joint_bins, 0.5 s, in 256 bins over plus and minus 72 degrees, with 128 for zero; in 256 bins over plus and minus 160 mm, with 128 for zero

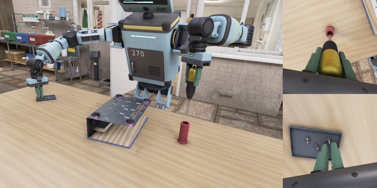R joints 103 58 -114 60 -77 61 -77, 518 -546 28, 0 0 -100, 98 -22 0, 8. L joints 129 65 -100 99 -82 94 -1, 484 398 287, 0 0 -100, -56 -83 0, 36. Torso joints 449. Base. Camera 1206 522 480, -84 -41 -35, -45 89 5

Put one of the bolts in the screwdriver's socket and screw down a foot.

125 127 128 126 128 125 127 21 128 128 128 128 128 128 128 1 128 128 128 128
